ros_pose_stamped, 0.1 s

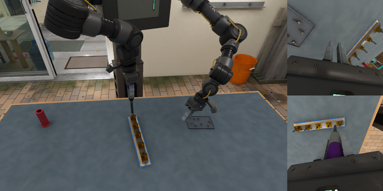R 359 -130 249, 0 3 -100, -100 1 0, 32. L 493 125 90, 0 -49 -87, 20 -85 48, 12. Camera 1005 -327 777, -71 29 -64, 37 93 1
right_pose: {position: {x: 0.3590, y: -0.1304, z: 0.2492}, orientation: {x: -0.702, y: 0.712, z: 0.010, w: 0.009}}
right_gripper: {position: 0.0315}
left_pose: {position: {x: 0.4935, y: 0.1254, z: 0.0896}, orientation: {x: 0.962, y: 0.099, z: -0.027, w: 0.253}}
left_gripper: {position: 0.0116}

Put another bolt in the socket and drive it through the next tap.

right_pose: {position: {x: 0.3491, y: -0.1319, z: 0.2291}, orientation: {x: -0.661, y: 0.751, z: 0.001, w: 0.000}}
right_gripper: {position: 0.0004}
left_pose: {position: {x: 0.4970, y: 0.1405, z: 0.0869}, orientation: {x: 0.943, y: 0.251, z: -0.058, w: 0.212}}
left_gripper: {position: 0.0216}
